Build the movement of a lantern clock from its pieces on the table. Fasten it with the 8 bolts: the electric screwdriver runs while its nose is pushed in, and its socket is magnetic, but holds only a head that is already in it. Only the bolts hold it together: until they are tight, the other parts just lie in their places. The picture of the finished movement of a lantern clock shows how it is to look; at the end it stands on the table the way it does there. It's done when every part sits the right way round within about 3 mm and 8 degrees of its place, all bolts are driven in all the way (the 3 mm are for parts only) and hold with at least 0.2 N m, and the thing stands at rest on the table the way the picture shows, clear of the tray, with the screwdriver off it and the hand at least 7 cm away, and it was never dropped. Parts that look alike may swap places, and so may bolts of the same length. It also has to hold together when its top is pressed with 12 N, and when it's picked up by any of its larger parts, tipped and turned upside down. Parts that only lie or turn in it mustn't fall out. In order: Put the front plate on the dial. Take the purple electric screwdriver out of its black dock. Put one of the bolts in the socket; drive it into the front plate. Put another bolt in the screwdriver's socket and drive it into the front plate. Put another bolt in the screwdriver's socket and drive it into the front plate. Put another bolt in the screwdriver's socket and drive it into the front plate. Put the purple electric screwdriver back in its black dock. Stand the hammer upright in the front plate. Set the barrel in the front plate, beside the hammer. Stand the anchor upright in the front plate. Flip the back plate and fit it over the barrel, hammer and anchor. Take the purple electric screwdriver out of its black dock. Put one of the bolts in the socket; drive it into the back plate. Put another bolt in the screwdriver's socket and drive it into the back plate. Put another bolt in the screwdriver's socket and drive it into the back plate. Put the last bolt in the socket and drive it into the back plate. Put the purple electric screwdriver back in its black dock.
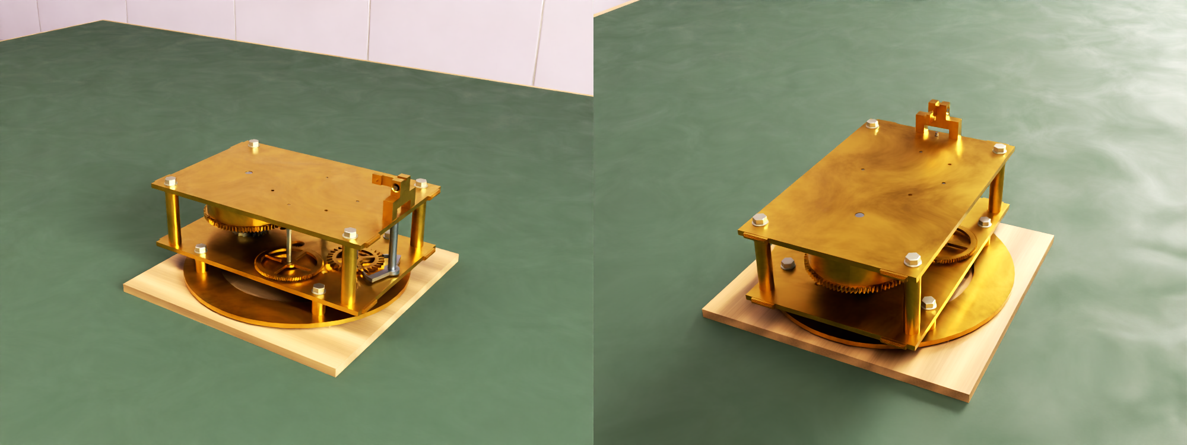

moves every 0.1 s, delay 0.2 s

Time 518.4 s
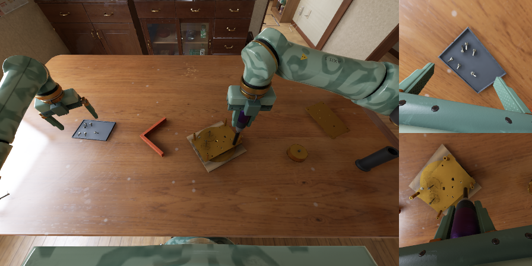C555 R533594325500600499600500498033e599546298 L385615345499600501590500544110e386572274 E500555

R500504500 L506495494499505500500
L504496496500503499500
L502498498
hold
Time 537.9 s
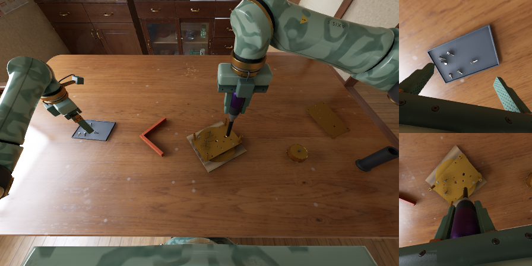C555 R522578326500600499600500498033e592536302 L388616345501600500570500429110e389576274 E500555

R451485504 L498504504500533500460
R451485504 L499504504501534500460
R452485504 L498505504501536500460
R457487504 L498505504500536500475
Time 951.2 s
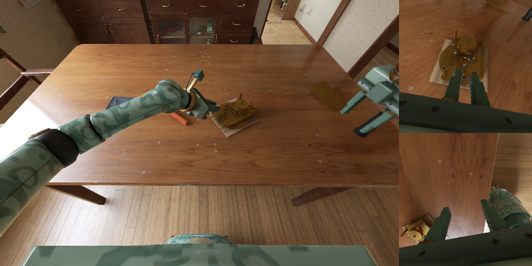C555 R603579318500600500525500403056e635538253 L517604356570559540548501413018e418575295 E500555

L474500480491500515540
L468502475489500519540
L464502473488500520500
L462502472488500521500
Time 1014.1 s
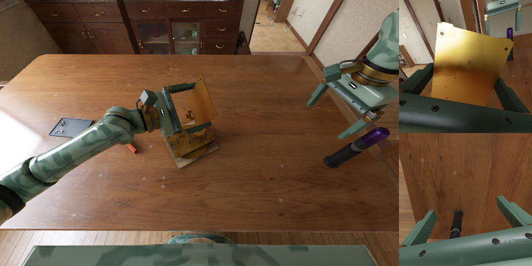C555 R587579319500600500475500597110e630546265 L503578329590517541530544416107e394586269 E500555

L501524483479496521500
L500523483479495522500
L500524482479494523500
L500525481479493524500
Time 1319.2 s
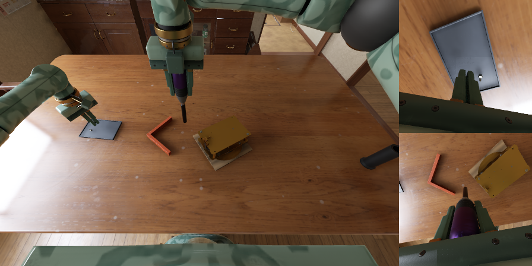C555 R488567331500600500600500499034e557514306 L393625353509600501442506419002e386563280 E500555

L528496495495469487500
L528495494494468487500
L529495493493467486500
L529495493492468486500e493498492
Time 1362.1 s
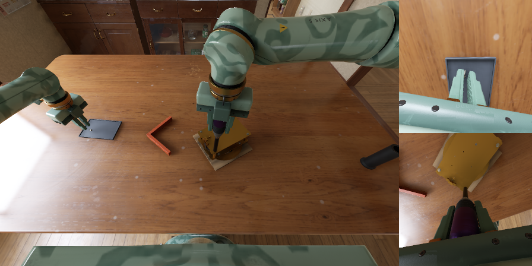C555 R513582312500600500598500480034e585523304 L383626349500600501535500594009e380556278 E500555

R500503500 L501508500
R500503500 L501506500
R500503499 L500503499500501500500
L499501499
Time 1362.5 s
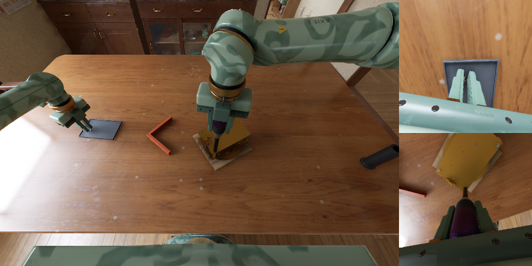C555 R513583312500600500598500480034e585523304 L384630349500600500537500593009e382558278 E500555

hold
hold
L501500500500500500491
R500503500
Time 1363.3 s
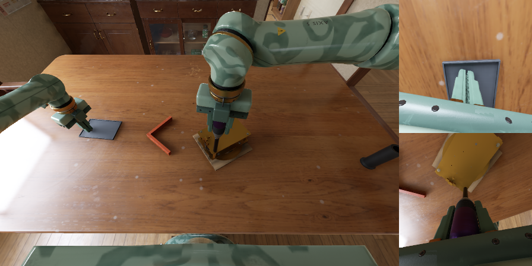C555 R513584312500600500598500480034e585524304 L384631349500600500538500593003e382559279 E500555

L499494500
L499491500
R499503500 L499489499
L500490499
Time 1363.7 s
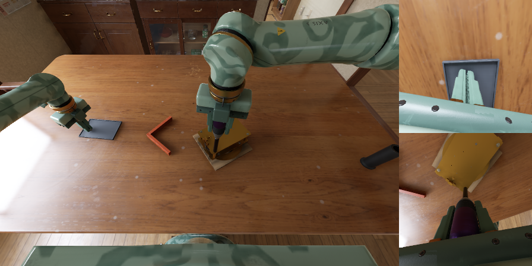C555 R513584312500600499598500480034e585524304 L383629349500600500538500593002e381558278 E500555

R500503499 L500493500
hold
R501503499
hold
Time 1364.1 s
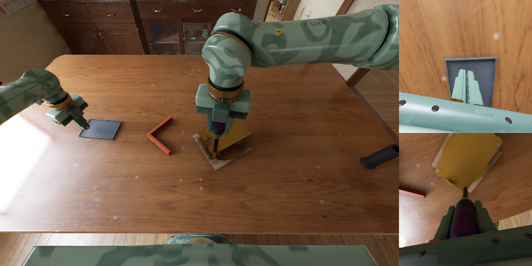C555 R513584312501600500598499480034e585524304 L383626349500600500538500593002e381557278 E500555

R500504500
hold
R500504500
hold
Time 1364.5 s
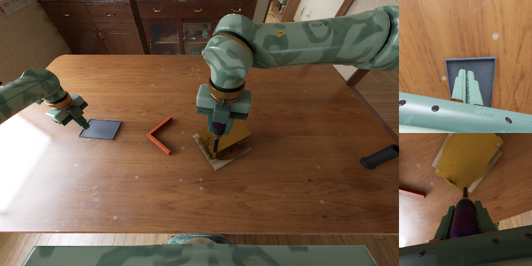C555 R513584312500600500598500480034e585524304 L383626349500600500538500593002e381557278 E500555

R501504499
hold
hold
hold
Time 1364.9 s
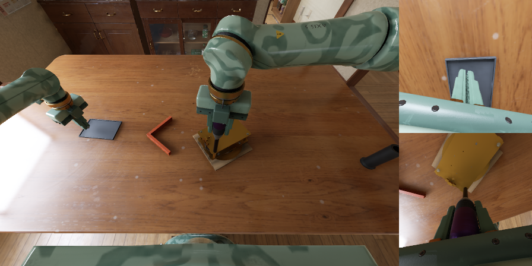C555 R513585312500600500598500480034e585524304 L383626349500600500538500593002e381557278 E500555

hold
hold
hold
hold
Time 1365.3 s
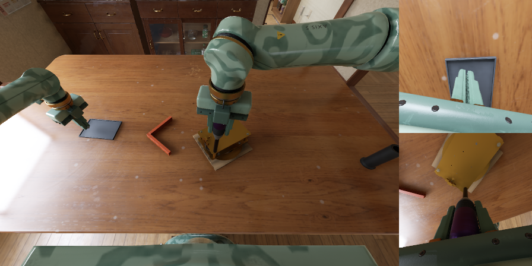C555 R513585312500600500598500480034e585524304 L383626349500600500538500593002e381557278 E500555

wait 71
R500503499 L503499499500499499500
R500502499 L509498499501498497500
R500499499 L517497498501497494500e496496496
R500495499 L527496496502496490500
R500491500 L537494494503495486500
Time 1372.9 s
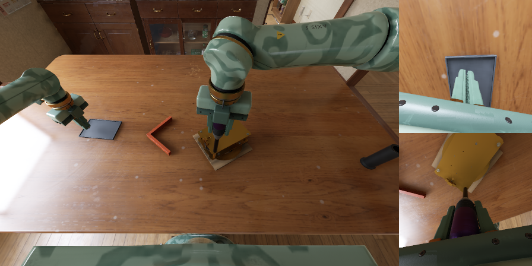C555 R513585312500600500598500480034e585524304 L385626348502600501537498593002e380557277 E500555

R499484501 L547494493503493482500
R496478502500499500500 L551492493502492480500
R490479505500497500500 L551493493501492479500
R484481510500496500500 L550493493501493479500
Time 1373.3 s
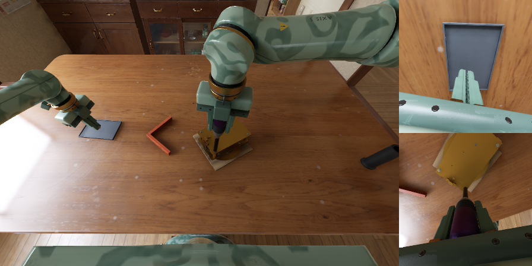C555 R512580313500600500598500480034e585520304 L403623346523597506526488596002e377556272 E500555

R478485515501496500500 L551492492501493479500
R475488518501495500500 L554490492501493478500
R475489518500494500500 L554490491500493478500
R476489517500494501500 L552491492500493478500
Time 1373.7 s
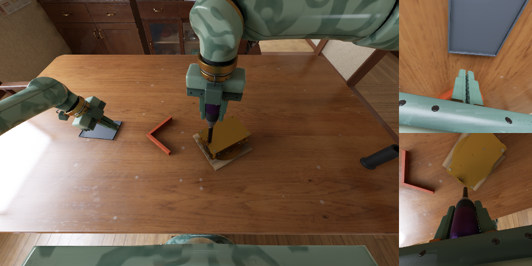C555 R505573317500600500599500486034e575516305 L424620343550586511511481598002e376559269 E500555

R476489517501495501500 L550491492499494479500
R477490516501495500500 L549490492499495479500
R480491514501495500500 L550489492499495478500
R483493511501496500500 L551488492498495478500
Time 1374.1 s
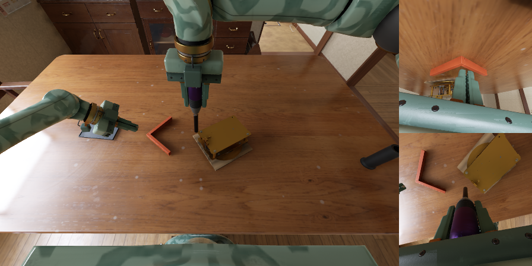C555 R495569325500600499600500494034e564513306 L445617339572568516496481598002e377565266 E500555

R489495508 L550488492498496479500
R494497505500499501500 L549489491498496479500
R498498502500499501500 L550489491497496479500
L548489492497497479500
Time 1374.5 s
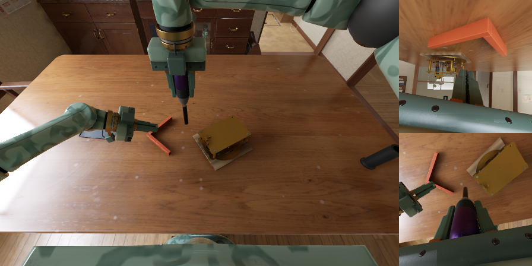C555 R489567330500600500600500498034e557512306 L466612336588544519485487598002e382575265 E500555

L542490494498498482500
L532492495498499486500
L521494496498499490500
L512497497499499494500
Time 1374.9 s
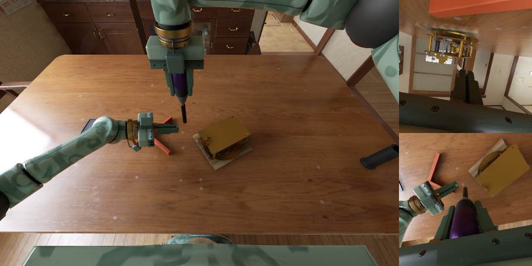C555 R488566330500600500600500499034e557512306 L483608333595521521479495598002e389584264 E500555

L506498498
hold
hold
hold
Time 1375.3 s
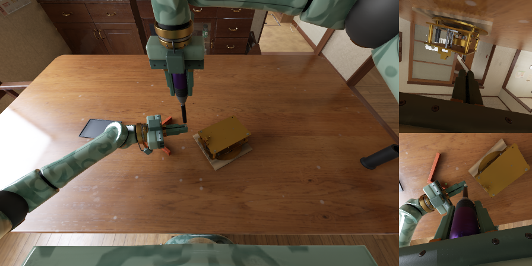C555 R488566330500600500600500499034e557512306 L490607332597512522478499598002e394589264 E500555

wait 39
R500501500
R500504501
R501508501
R502510502
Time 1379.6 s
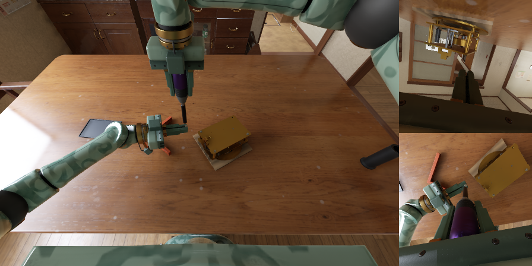C555 R488567330500600500600500499034e557513306 L490607332597512522478499598002e393589264 E500555

R502510502e501510503
R501509501
R500507499
R500504499
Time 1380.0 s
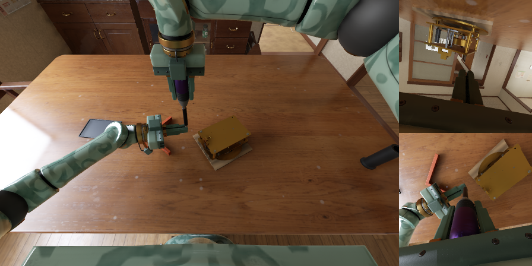C555 R489572331500600499600500499034e557516307 L490607332597512522478499598002e393589264 E500555

R500504499
R500505499
R501505499
R501504499
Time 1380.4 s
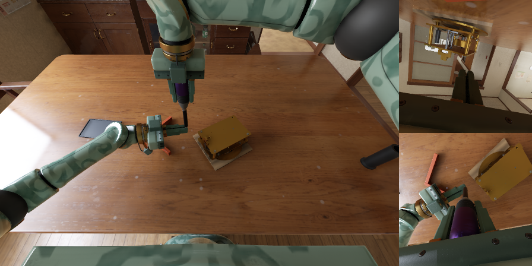C555 R489574331500600499600500499034e558517307 L490607332597513522478499598002e393589264 E500555

R500503500
R500503500
R500504500
hold
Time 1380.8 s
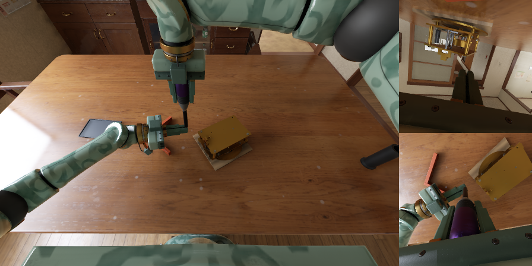C555 R489574331500600499600500499034e558518307 L490607332597512522478500598002e393589264 E500555

hold
R500500500
R500499500
R500498499
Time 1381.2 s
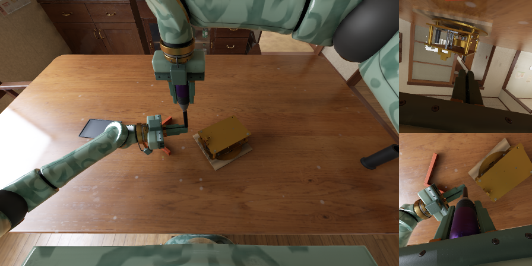C555 R489574331500600499600500499034e558518307 L490607332597513522478500598003e393589264 E500555

R500498499
hold
R500499499
hold
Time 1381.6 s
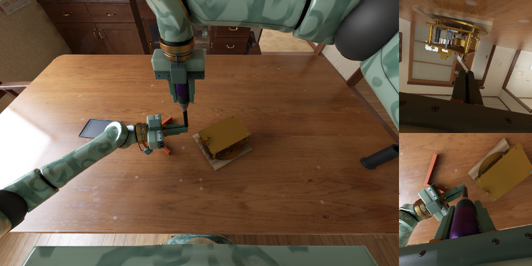C555 R489574331500600499600500499034e558517307 L490607332597512522478499598002e393589264 E500555

hold
hold
hold
hold
hold
hold
R500499500
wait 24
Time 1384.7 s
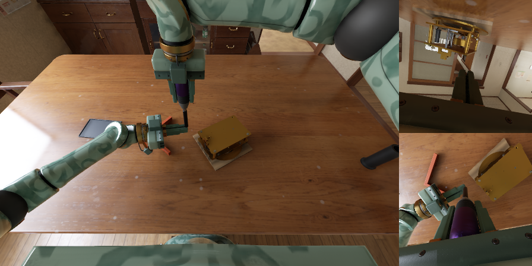C555 R489574331500600499600500499034e558517307 L490607332597512522478499598002e393589264 E500555

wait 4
L500499500500500500519
hold
hold
L500500499
L499500499
L496499498
R500498499 L491498497
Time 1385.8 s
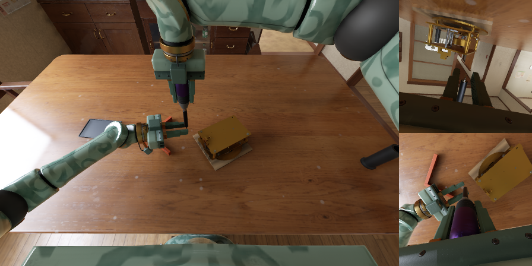C555 R489574331500600500600500499034e558517307 L490607332597512522478500598021e393589264 E500555

R500496499 L486498496
R502494500 L481498495501501500500
R505492501 L476496495503501502500e489494488
R511492503 L474494495505501506500
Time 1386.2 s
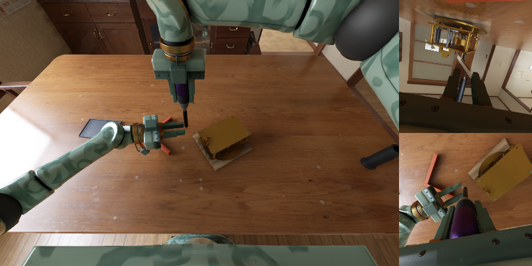C555 R489573331500600500600500499034e558517307 L486606332597512522478500597021e391588262 E500555

R520492507 L473492494509502512500
R529495511 L473491495513504517500
R535499515 L473490496517507522500
R538502516 L473489495518509524500
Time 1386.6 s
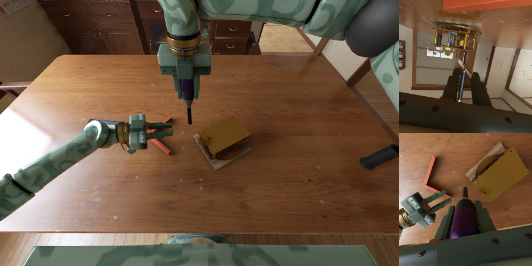C555 R494571333500600500600500499034e562516307 L475605330596519522480490597021e384583258 E500555

R541503517 L473488494517510524500
R541502517 L473488494516511523500
R540502517 L473488494516513523500
R539502516 L472488495515515524538
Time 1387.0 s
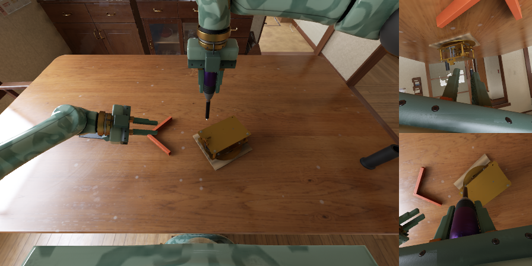C555 R509572340499600500600501499034e574516306 L464600328587545519499462593021e375569258 E500555

R537503514 L471487495514516524500
R532505511 L471487495513517524500
R523509508 L472487495511518523500
R514510505e508510500 L472487496510520522500
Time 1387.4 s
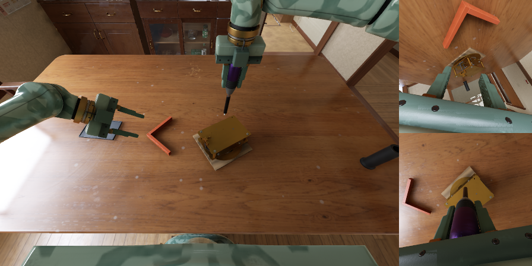C555 R527574347499600500600501499034e586517303 L450595326569571515537447576059e370556259 E500555

R506509502 L471487495508521522500
R502506500 L469487494507522522500
L469485494506524522500
L470485494504525522500
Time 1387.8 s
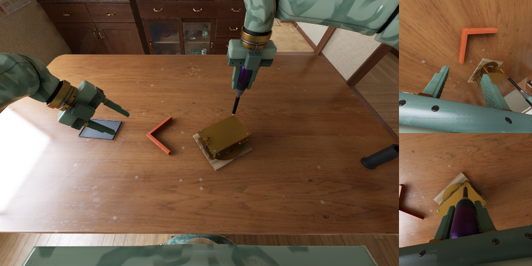C555 R533577349499600500600501499034e588519302 L439589324549586511568454556059e369551261 E500555

L470485494501525522500
L471486495500524521500
L475487495499521518500
L480490495498517514500
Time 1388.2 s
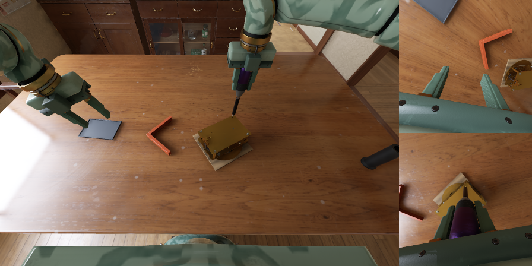C555 R533578349500600500600500499034e588520302 L424582322519598504596481521059e370545265 E500555

L486493496498512509500
L492496498499507505500
hold
hold
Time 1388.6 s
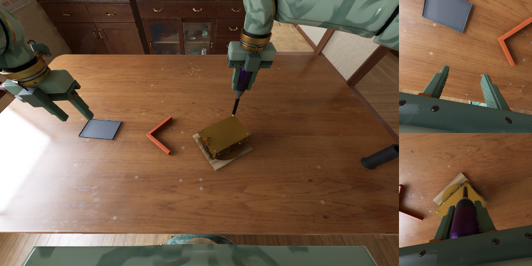C555 R533578349500600500600500499034e588520302 L417579321503600501600497501059e370542267 E500555

hold
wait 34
R500499500
R500501500
R500502500
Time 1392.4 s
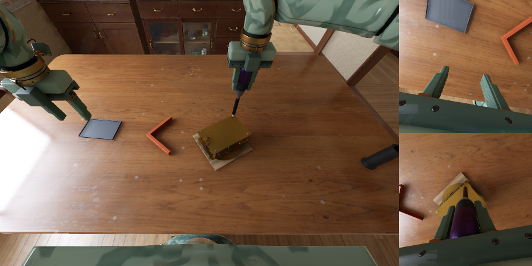C555 R533578349500600500600500499034e588520302 L416579320501600501600499499059e370542267 E500555

R500502500
R500502500
R500503499
R501502499
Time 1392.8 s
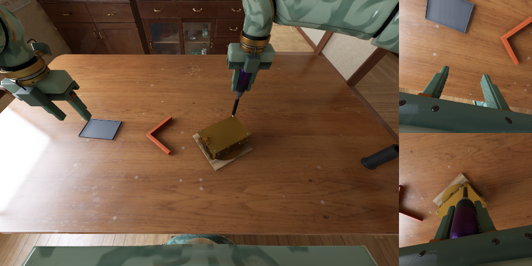C555 R533579350500600500600500499034e588520303 L416579320501600501600499499059e370542267 E500555

R501502499
R500502499
R500501499
R500500499
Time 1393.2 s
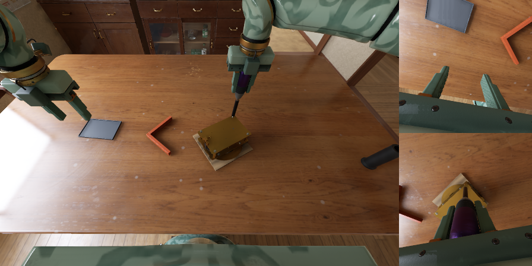C555 R533581349499600500600501499034e588521303 L416579320501600501600499499059e370542267 E500555

hold
R500499500
hold
R500499499
hold
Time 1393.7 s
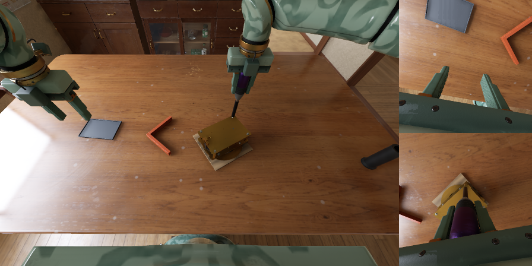C555 R533582350499600500600501499034e588522303 L416579320501600501600499499059e370542267 E500555

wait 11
R500499499
R500501500
R500502500
R500502500
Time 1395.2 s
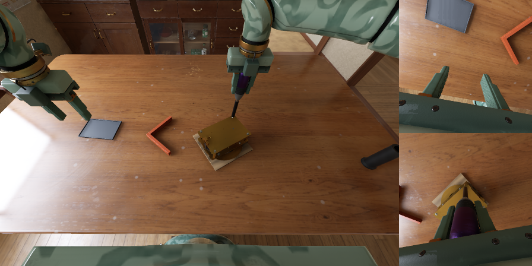C555 R533582349499600500600501499034e588522303 L416579320501600501600499499059e370542267 E500555

R500503500
hold
R500503499
hold
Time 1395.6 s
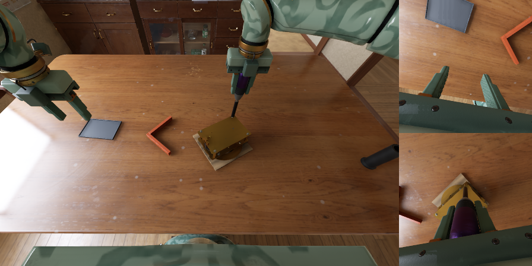C555 R533582350499600500600501499034e588522303 L416579320501600501600499499059e370542267 E500555

R501504499
hold
hold
hold
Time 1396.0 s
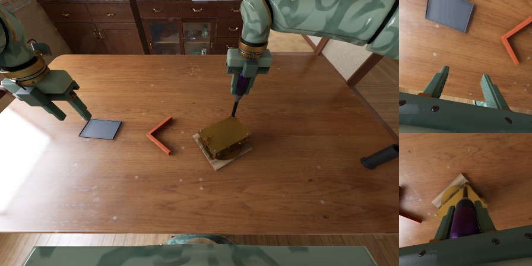C555 R533583350500600500600500499034e588522303 L416579320501600501600499499059e370542267 E500555

R500504499
hold
R500504500
hold
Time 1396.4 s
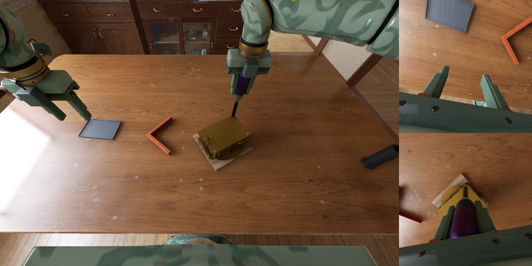C555 R533583350499600500600501499034e588522303 L416579320501600501600499499059e370542267 E500555

R501504500
hold
hold
R500504500
